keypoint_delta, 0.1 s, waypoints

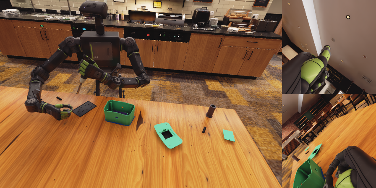R -376 609 656, 83 21 52, 53 1 -85, 0, tips 17 39 106, 19 52 108, 6 43 71, -10 41 63, -21 40 57. L -315 346 762, -82 -36 45, 23 52 82, 0, tips 54 -100 78, 22 -44 78, 5 -38 75, -11 -35 74, -29 -46 78. Base. Camera 748, 3 59 80, 100 -5 0

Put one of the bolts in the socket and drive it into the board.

R501500500499500502499500502t500500499i500498499m500500500r500500500l501500501 L500500501500500500500500500t501500500i500499497m500498497r500499497l500499499 B500500500
